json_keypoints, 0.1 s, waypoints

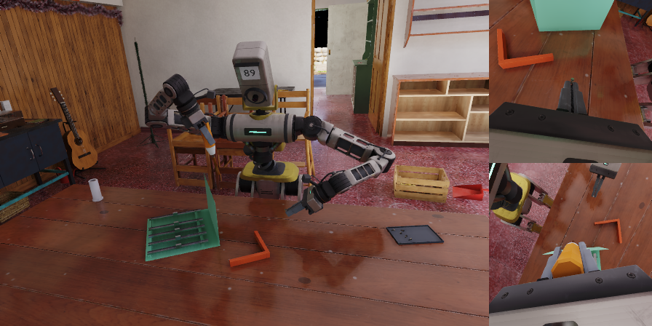R 401 -100 1108, -27 34 -90, 80 60 -2, 33. L 374 169 831, 3 -80 -59, -100 -4 0, 2. Base. Camera 1347 304 1417, -89 -27 -37, -26 96 -6
{"right": {"points": [433.7, -140.2, 1216.1, 380.4, -115.3, 1108.3, 422.6, -84.0, 1107.4]}, "left": {"points": [370.7, 265.2, 902.4, 363.6, 168.2, 831.3, 385.3, 169.1, 831.2]}, "base": [0.0, 0.0, 0.000]}

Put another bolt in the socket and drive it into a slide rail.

{"right": {"points": [418.1, -71.9, 1213.0, 370.2, -47.3, 1103.7, 403.8, -21.1, 1103.2]}, "left": {"points": [401.7, 203.4, 888.7, 371.0, 100.6, 833.9, 390.6, 96.7, 833.9]}, "base": [-0.4, 0.0, 0.000]}
